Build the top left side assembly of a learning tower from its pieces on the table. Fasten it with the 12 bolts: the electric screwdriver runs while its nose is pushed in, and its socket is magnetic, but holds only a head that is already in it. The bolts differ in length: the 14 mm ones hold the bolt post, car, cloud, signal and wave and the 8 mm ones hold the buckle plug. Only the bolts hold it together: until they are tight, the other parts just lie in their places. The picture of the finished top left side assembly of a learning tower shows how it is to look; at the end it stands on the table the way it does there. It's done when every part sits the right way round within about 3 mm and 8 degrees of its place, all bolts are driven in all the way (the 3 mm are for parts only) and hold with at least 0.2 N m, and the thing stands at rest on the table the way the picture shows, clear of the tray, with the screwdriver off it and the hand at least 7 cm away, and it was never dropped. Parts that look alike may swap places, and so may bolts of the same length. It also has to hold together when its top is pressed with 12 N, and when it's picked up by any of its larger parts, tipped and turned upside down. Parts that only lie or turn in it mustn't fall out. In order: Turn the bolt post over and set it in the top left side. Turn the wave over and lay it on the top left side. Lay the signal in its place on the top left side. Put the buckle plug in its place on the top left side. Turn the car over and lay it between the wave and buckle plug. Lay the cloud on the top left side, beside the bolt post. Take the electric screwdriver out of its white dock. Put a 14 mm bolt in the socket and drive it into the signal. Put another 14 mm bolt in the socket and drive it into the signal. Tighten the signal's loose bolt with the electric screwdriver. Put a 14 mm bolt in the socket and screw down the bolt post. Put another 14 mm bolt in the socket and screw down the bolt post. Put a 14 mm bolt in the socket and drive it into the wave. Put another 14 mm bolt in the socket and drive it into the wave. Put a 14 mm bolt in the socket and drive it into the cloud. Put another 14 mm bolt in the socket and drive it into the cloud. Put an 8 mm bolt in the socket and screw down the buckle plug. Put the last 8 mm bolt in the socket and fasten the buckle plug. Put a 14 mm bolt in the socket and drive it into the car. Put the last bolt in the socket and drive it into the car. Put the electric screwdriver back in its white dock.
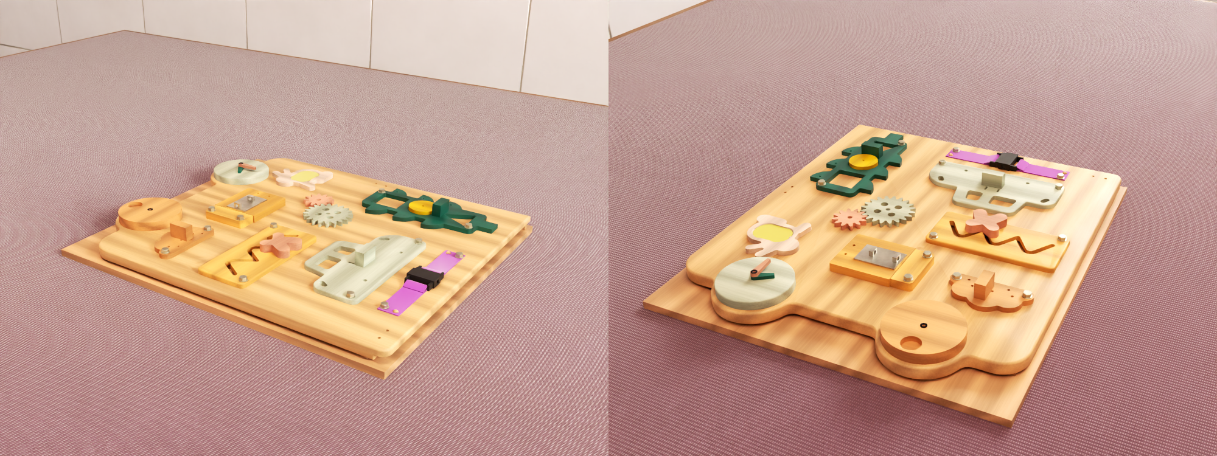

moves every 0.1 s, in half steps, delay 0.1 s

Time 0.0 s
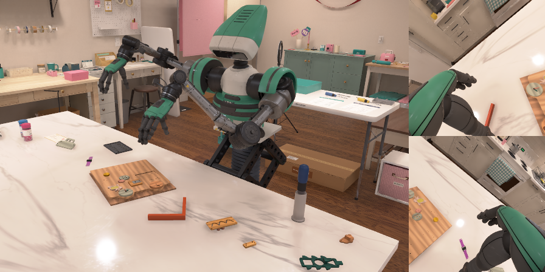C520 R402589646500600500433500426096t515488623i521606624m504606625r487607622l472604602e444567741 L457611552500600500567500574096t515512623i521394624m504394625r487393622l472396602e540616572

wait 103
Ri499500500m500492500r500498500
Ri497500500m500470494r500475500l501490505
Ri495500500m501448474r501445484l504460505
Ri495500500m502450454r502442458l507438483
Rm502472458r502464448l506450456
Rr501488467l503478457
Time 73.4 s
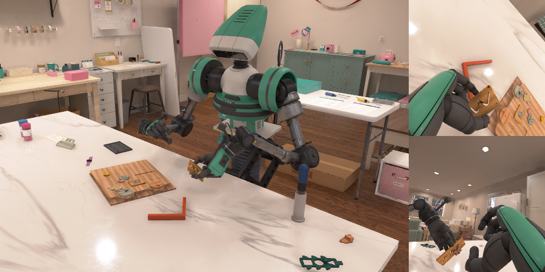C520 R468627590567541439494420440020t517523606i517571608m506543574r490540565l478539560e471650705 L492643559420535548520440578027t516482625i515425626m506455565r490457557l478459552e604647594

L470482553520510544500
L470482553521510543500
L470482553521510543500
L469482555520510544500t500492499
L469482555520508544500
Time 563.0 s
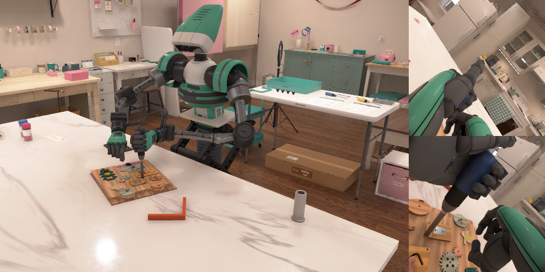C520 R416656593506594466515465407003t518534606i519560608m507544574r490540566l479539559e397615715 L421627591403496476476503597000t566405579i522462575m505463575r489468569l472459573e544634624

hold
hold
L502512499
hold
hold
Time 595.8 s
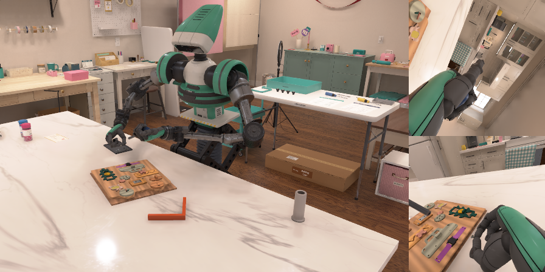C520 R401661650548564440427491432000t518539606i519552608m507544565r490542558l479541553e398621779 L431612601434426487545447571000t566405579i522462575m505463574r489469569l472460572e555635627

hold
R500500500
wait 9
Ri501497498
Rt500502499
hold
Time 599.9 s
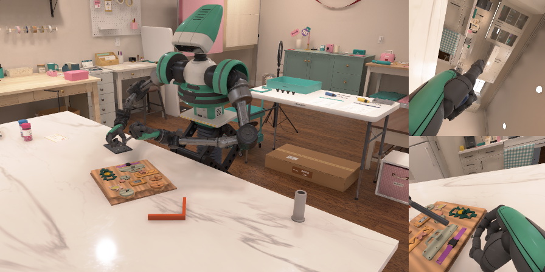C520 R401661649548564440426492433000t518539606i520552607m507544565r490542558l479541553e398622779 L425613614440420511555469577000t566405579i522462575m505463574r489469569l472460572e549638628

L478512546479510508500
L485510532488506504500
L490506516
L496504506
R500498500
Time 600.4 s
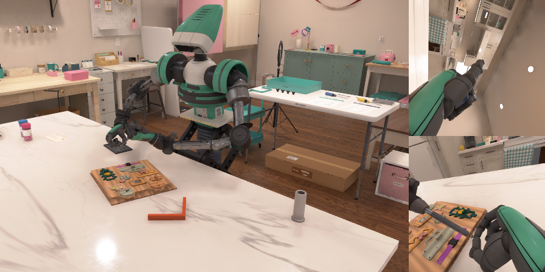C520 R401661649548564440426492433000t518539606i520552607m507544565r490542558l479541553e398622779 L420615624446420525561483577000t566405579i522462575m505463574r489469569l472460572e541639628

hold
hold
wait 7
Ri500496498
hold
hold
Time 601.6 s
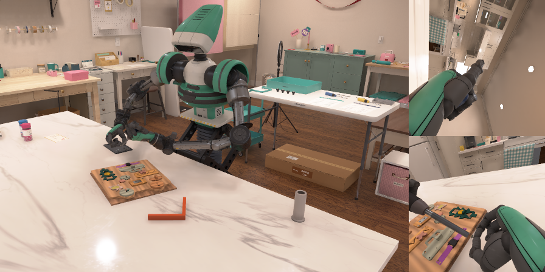C520 R401661649548564440426492433000t518539606i519552607m507544565r490542558l479541553e398622779 L420616624445420525561482577000t566405579i522462575m505463574r489469569l472460572e541639628

hold
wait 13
R504498500
R506496499
R505496497
hold
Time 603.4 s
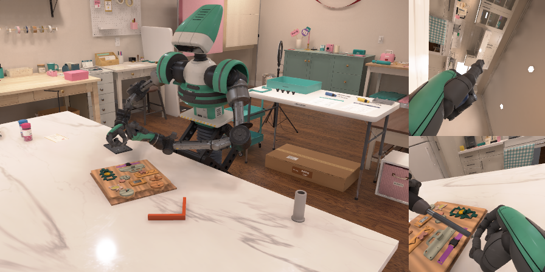C520 R402661649548564440426492433000t518539606i519552608m507544565r490542558l479541553e399623779 L420616624445420525561482577000t566405579i522462575m505463574r489469569l472460572e541639628

R502498499
R502496499
hold
R502498499
hold
hold
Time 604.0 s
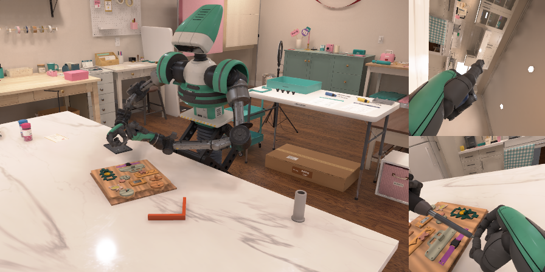C520 R402660649548564440426492433000t518539606i519552608m507544565r490542558l479541553e399623779 L420616624445420525561482577000t566405579i522462575m505463574r489469569l472460572e541639628

hold
R500498500
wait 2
R503498501
hold
R502498499
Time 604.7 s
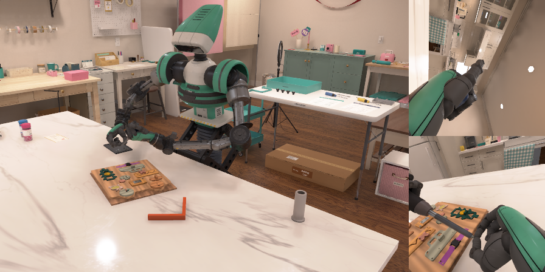C520 R402660649548564440426492433000t518539606i519552608m507544565r490542558l479541553e399623779 L420616624445420525561482577000t566405579i522462575m505463574r489469569l472460572e541639628

hold
hold
hold
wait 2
Ri501496497
hold
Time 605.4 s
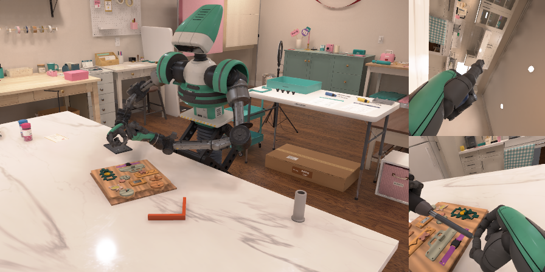C520 R403660648548564440426492433000t518539606i519552608m507544565r490542558l479541553e399623779 L420616624445420525561482577000t566405579i522462575m505463574r489469569l472460572e541639628

hold
hold
hold
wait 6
R501500502
R499502503
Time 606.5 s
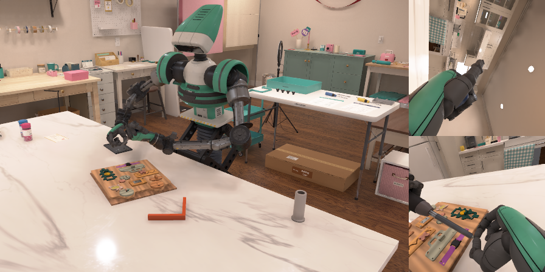C520 R403660648548564440426492433000t518539606i519552608m507544565r490542558l479541553e399623779 L420616624445420525561482577000t566405579i522462575m505463574r489469569l472460572e541639628

R497502504
R496504504
R497502504
hold
hold
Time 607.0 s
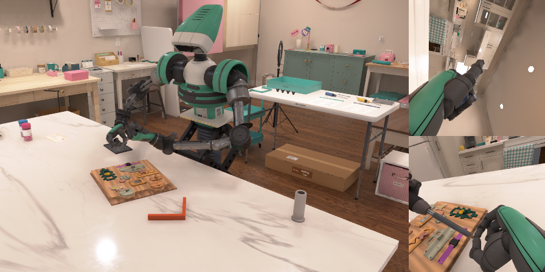C520 R402661649548564440426492433000t518539606i519552608m507544565r490542558l479541553e399623779 L420616624445420525561482577000t566405579i522462575m505463574r489469569l472460572e541639628

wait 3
Rt500502500
hold
hold
Rt500503499
R500500500t500504498i500498500
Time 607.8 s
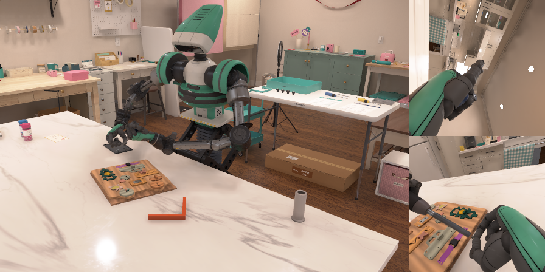C520 R402661649548564440426492433000t518539607i520550606m507544565r490542558l479541553e399623779 L420616624445420525561482577000t566405579i522462575m505463574r489469569l472460572e541639628

hold
hold
hold
Rt501504498
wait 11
R502498499
hold
R503496496
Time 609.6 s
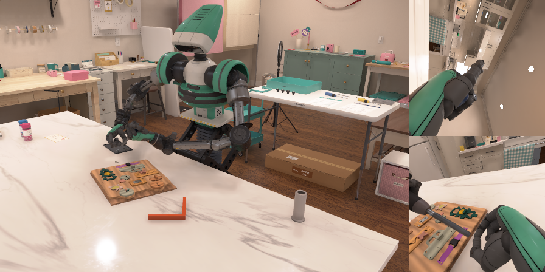C520 R402661649548564440426492433000t518540606i519551607m507544565r490542558l479541553e399623779 L420616624445420525561482577000t566405579i522462575m505463574r489469569l472460572e541639628

hold
R504498498
R502498499e496496497
R502498499
hold
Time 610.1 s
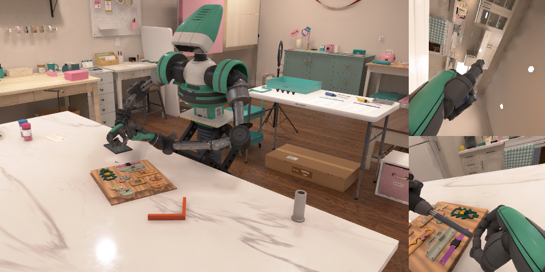C520 R403660648548564440426492433000t518540606i519551607m507544565r490542558l479541553e398623778 L420616624445420525561482577000t566405579i522462575m505463574r489469569l472460572e541639628

R502498499
hold
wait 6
R502498499
hold
hold
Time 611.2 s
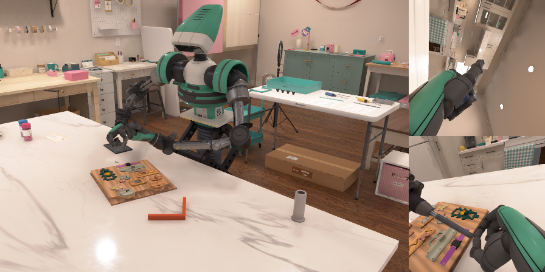C520 R403660648548564440426492433000t518540606i519551607m507544565r490542558l479541553e398623778 L420616624445420525561482577000t566405579i522462575m505463574r489469569l472460572e541639628

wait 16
R499500503
R497502504
R495506507
R493508508
R494508510
R494508510
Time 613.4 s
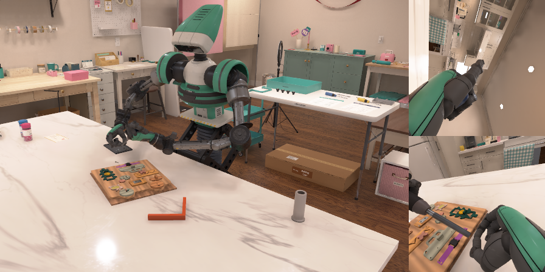C520 R402661649548564440426492433000t518540606i519551607m507544565r490542558l479541553e398622779 L420616624445420525561482577000t566405579i522462575m505463574r489469569l472460572e541639628

R495506507
R497504504
hold
hold
hold
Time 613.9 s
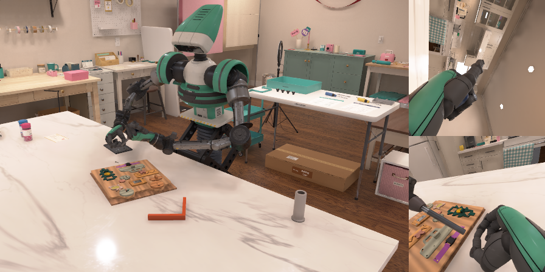C520 R400663650548564440426492433000t518540606i519551607m507544565r490542558l479541553e398621780 L420616624445420525561482577000t566405579i522462575m505463574r489469569l472460572e541639628

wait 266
Ri501497498
R500500500503498505500t501510495i502492495m500500501r500500501 L503496492504498498500
R497502499508492512500t502515490i503487491 L509492478510496497500
R493506495515484522500t502513492i503489493m499500502r500500501l501500501 L520488459521492492500
R488510493520478530500t501507496i501495497m499500505r500500502l500500502 L529486441530488488500
R487514491525474537500t500497499i499505500r500497504l499500504 L536486433534486488500i500499494
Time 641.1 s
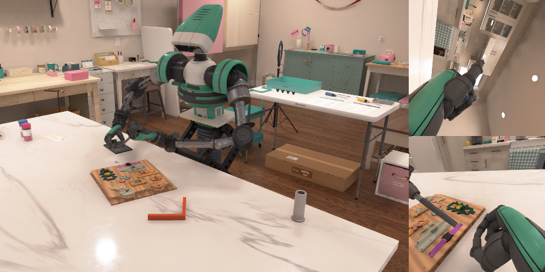C520 R399664650544574449433489426000t518541606i519551607m506544567r490542559l479541554e395619778 L423614617441420514557472577000t566405579i522462575m505463574r489469569l472460572e545639628

R487516491528472542500t500499500i500503501r500497504l500500503 L538486432537484488500e541492502
R487516491528470544500t500495501i499507501m500500502r500498503l500500502 L531490446530488489500
R488516493528470544500t500498501i500502501m500500502r500500502l500500501 L520492463521492492500
R489516492528472542500t500495500i499505500m500500502l500499501 L510496479513494496500
R489516492527474540500t500499500i500501500m500500502r500501502l501498502
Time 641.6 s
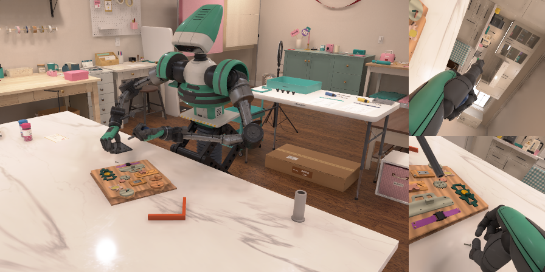C520 R394671649516597482463489408000t517537606i519557608m506544572r490539564l478541558e390617765 L431612602434426487545447572000t566405579i522462575m505463574r489469569l472460572e555636629

R490514494520478532500t500497500i499503500m500500502 L502498499
R496508496513484522500r500501501
R498504496508492512500
hold
R498498501501500502500
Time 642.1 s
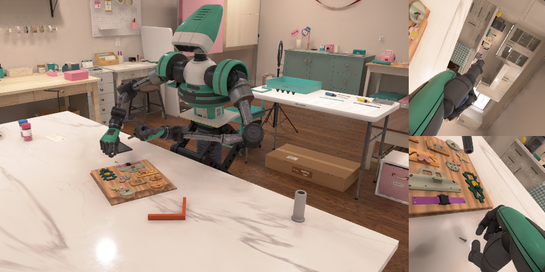C520 R392673648500600494477495403003t517534606i518560608m506544574r490540566l479539559e389617759 L431612601434426486544447572000t566405579i522462575m505463574r489469569l472460572e555636629

hold
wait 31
R502500499
R504504500500502500500
R508510498500504500500
R513516496500506500500
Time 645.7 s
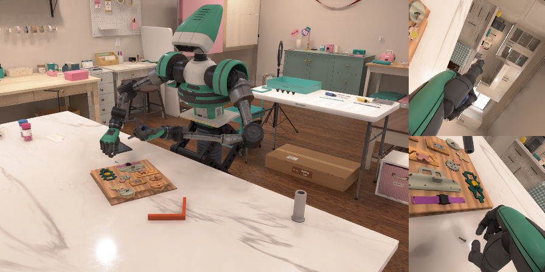C520 R392674648499600495476495403003t517534606i518560608m506544574r490540566l479539559e389618758 L431612601434426486545447572000t566405579i522462575m505463574r489469569l472460572e555636629

R517522494500508500500
R516524496500506500500
R513522498500504500500
R506516499
R503512501
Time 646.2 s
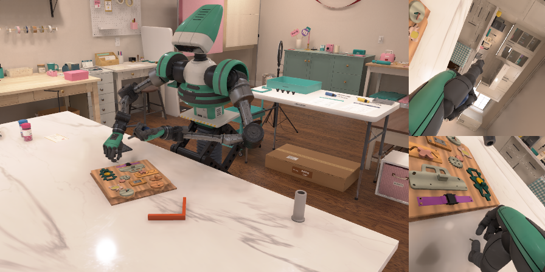C520 R396679647499600495471495404003t517534606i518560608m506544574r490540566l479539559e391622757 L431612601434426486545447572000t566405579i522462575m505463574r489469569l472460572e555636629

R501508502
R500506500
hold
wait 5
R500504500
R500506500
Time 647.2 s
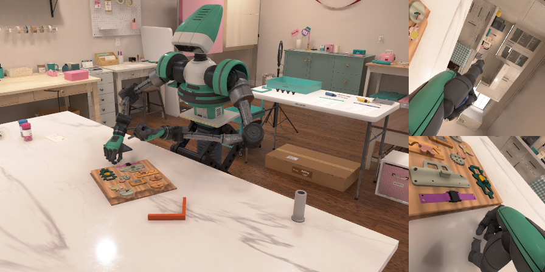C520 R396681647499600495471495404003t517534606i518560608m506544574r490540566l479539559e391622756 L431612601434426486545447572000t566405579i522462575m505463574r489469569l472460572e555636629

R501506502t500501500i500499500
Rt500505500i501495500
hold
R501508502i500495500
Ri500495500
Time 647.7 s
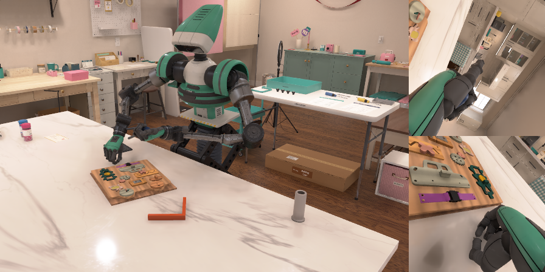C520 R396682646499600494471494405000t517538606i519555607m506544574r490540566l479539559e392623756 L431612601434426486545447572000t566405579i522462575m505463574r489469569l472460572e555636629

R501506502
Rt500501501
Rt500503500
Rt501500500i500499500
Rt501501499i501497499m500500497r500500498l500500498
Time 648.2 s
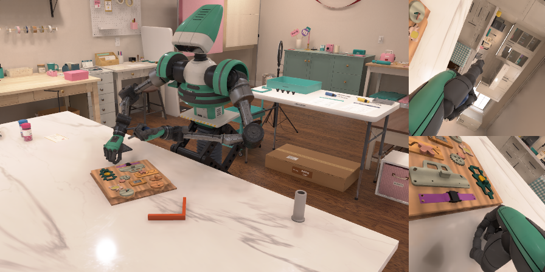C520 R396681646499600494471494405000t517540606i519553608m506544574r490540566l479539559e392623756 L431612601434426486545447572000t566405579i522462575m505463574r489469569l472460572e555636629

Rr500500497
Rt500502499m500500497r500500497l500500497e519528506
Ri500497499m500500497r500500497
Rm500500497r500500497l501501498
Rm500500497r500500497l501501498
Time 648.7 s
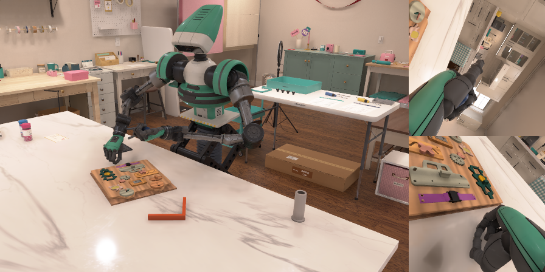C520 R396682646499600494471494405000t517539605i519552607m506544569r490540562l479539556e394626757 L431612601434426486545447572000t566405579i522462575m505463574r489469569l472460572e555636629

Rm500500497r500501498l500501498
R500504504r500501498
Rm500501498l500501499
R501502502r499501499
hold
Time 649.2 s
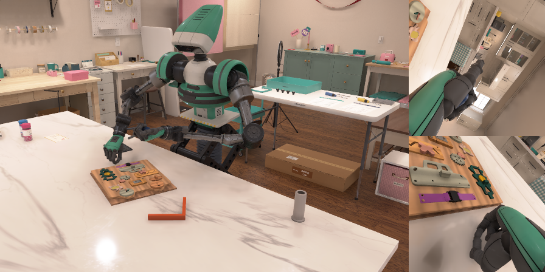C520 R396682646499600494471494404000t517539605i519552607m506544566r491541559l479541553e394626757 L431612601434426486545447572000t566405579i522462575m505463574r489469569l472460572e555636629

R501500502t501503499
R501496502r500501499
R501494502
R501492502
R500494500
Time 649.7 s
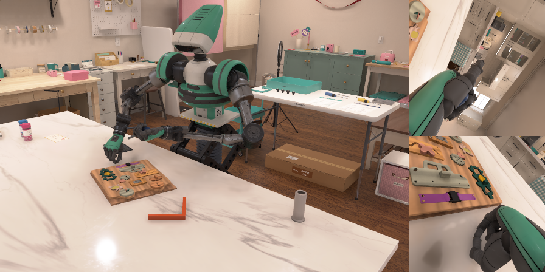C520 R396681647499600495471495404000t518539606i519552608m506545565r490542558l479541553e394626757 L431612601434426486545447572000t566405579i522462575m505463574r489469569l472460572e555636629

R500496500
hold
hold
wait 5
Rt500503499
hold
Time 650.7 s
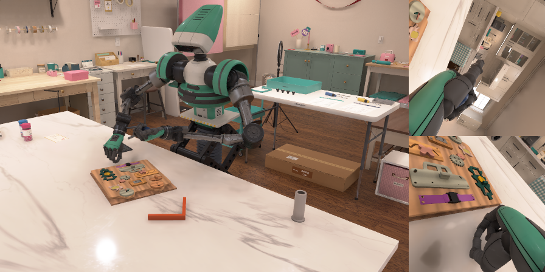C520 R396680647499600495471495404000t518539606i519552608m506545565r490542558l479541553e394626757 L431612601434426486545447572000t566405579i522462575m505463574r489469569l472460572e555636629

hold
hold
Ri501497498
hold
hold
hold
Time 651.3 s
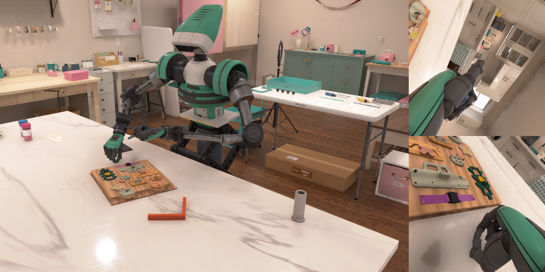C520 R396680647499600495471495404000t518539606i520552608m506545565r490542558l479541553e394626757 L431612601434426486545447572000t566405579i522462575m505463574r489469569l472460572e555636629

hold
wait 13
L504498498
L515494486
L531492471
L551490455
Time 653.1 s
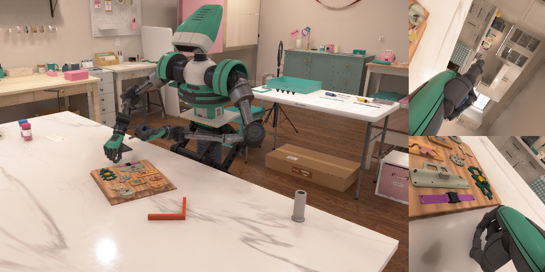C520 R396680647499600495471495404000t518539606i520552608m506545565r490542558l479541553e394626757 L433612599434426486544447572000t566405579i522462575m505463574r489469569l472460572e556636628

L567488442
L573486435e565438483
L566486440
L550488453
L532492471
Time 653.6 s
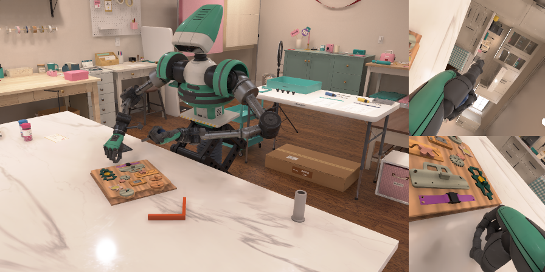C520 R396680647499600495471495404000t518539606i520552608m506545565r490542558l479541553e394625757 L450609584434426486544446572000t566405579i522462575m505463574r489469568l472460572e571622625

L513494487r500498494
hold
hold
hold
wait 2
R500498500500504500500
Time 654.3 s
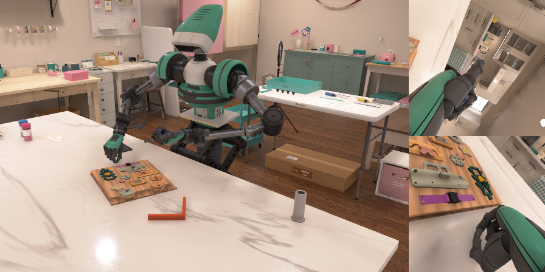C520 R396680647499600495471495404000t518539606i520552608m506545565r490542558l479541553e394626757 L453608582434426486544447572000t566405579i522462575m505463574r489469568l472460572e574618625

R500494500500508500500
R501492502500516500500
R501492502500526500500
R499492503500536500500
R498494501501544502500
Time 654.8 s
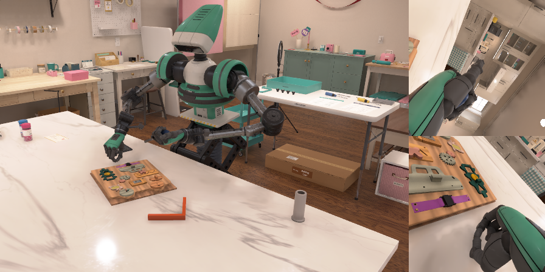C520 R396679647499600495456495410000t518539606i520552608m506545565r490542558l479541553e395627757 L453608582434426486544447572000t566405579i522462575m505463574r489469568l472460572e574618625

R500496500501546502500
R500496500501546502500
R499496503500546500500
R499496503500546500500
R498496501501546502500t501502499e519518462
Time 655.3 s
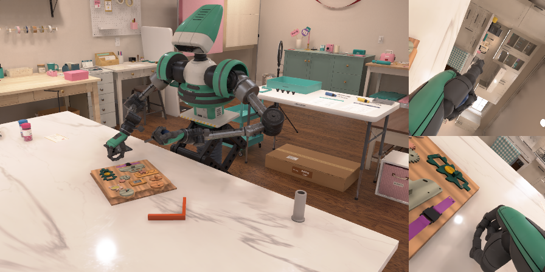C520 R396678647497600496423495437000t518539606i520552608m506545565r490542558l479541553e400634751 L453608582434426486544447572000t566405579i522462575m505463574r489469568l472460572e574619625

R500498500501546502500
R498500501501546502500
R499502503501546502500
R499502503501546502500
R500500500500546500500e522508454
